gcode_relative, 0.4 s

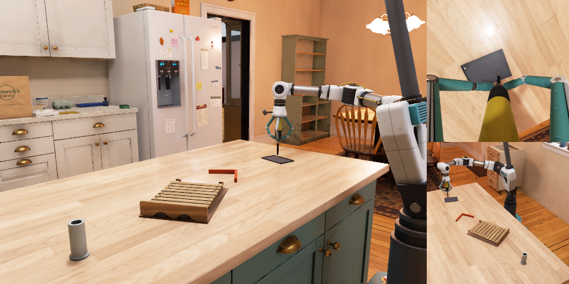R 731 -214 80, 1 2 -100, 45 -89 -1, 20, tips 0 -15 166, 15 10 166, -14 9 166. Base. Camera -245 1261 446, 69 -70 -20, -71 -70 -1

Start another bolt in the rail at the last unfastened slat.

G91 G1 X1.9 Y4.4 Z-3.1 A0.3 B0.1 C0.2 S4.8
